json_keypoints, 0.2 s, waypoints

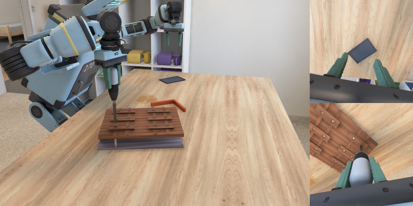R 409 -430 1000, 0 0 -100, -34 -94 0, 36. L 478 330 1012, 0 0 -100, -100 8 1, 60. Base. Camera 779 -1251 1286, -24 89 -38, 97 25 -1
{"right": {"points": [409.8, -429.8, 1119.6, 418.7, -403.5, 999.5, 399.8, -456.2, 999.6]}, "left": {"points": [478.1, 329.9, 1131.7, 437.9, 333.3, 1011.9, 517.1, 326.7, 1011.5]}, "base": [0.0, 0.0, 0.000]}

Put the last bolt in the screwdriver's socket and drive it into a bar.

{"right": {"points": [409.5, -431.3, 1119.0, 412.6, -422.0, 998.9, 405.7, -441.3, 999.0]}, "left": {"points": [478.1, 330.2, 1131.5, 437.9, 333.6, 1011.7, 517.2, 327.0, 1011.3]}, "base": [-0.1, -0.1, 0.000]}
